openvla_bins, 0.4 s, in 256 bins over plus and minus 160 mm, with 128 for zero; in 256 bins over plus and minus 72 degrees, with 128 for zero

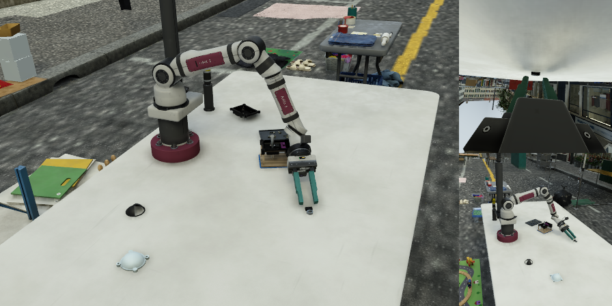R 222 131 1327, 7 83 -55, 100 -6 3, 30. Camera 1535, -4 -88 -47

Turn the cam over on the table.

128 134 122 128 127 128 95
